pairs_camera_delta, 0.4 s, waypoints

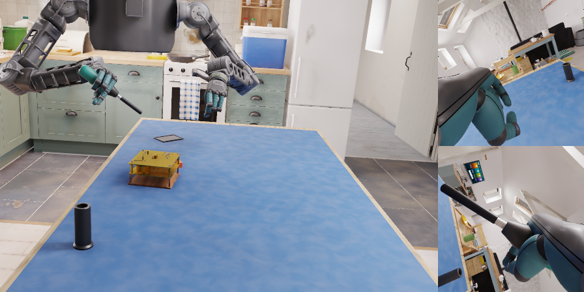R -345 -132 1287, -13 77 -63, 69 -39 -61, 0, tips 12 35 122, 19 38 120, 6 42 76, -10 38 73. L -39 -87 1399, -21 97 -10, -12 7 99, 4, tips 17 -33 106, 18 -61 108, 7 -43 74, -10 -40 66. Base. Camera 567, 6 -96 -28

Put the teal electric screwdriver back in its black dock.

R: position x=-6 y=+4 z=-1 rotation rx=+0.9 ry=+2.0 rz=-1.3 thumb thumb_x=+19 thumb_y=+35 thumb_z=-19 index index_x=+6 index_y=-23 index_z=-17 middle middle_x=+1 middle_y=+1 middle_z=-4 ring ring_x=+0 ring_y=+2 ring_z=-7 | L: position x=+7 y=-5 z=-2 rotation rx=-0.7 ry=-1.2 rz=+0.5 grip=+1 thumb thumb_x=+0 thumb_y=+0 thumb_z=+0 index index_x=+0 index_y=+0 index_z=+0 middle middle_x=+0 middle_y=+0 middle_z=+0 ring ring_x=+0 ring_y=+0 ring_z=+0 | base forward=+0 left=+0 turn_left=+0.0
